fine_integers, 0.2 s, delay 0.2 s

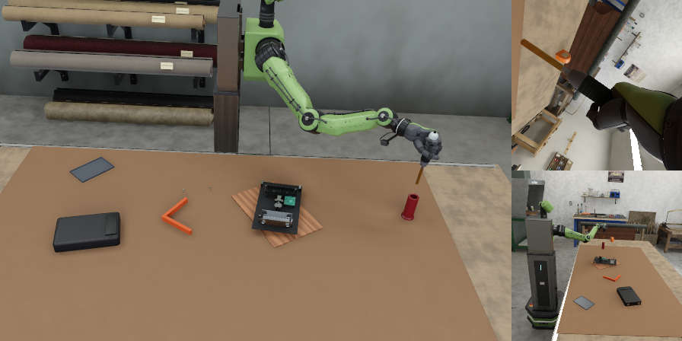R 609 -735 1083, 15 -99 -6, 99 15 -4, 0, tips 35 64 102, 20 38 66, 5 37 66, -10 36 60. Base. Camera -6 -2012 1953, 2 80 -60, 100 1 4
60856,-73463,108268,11139,13535,-11054,0,3458,6407,10249,1997,3837,6642,496,3741,6618,-964,3554,5964,0,0,0

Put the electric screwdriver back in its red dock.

61200,-73253,106939,11070,13599,-10795,0,3410,6471,10244,2095,4437,5839,461,4826,6092,-1062,4252,5270,1,0,-5
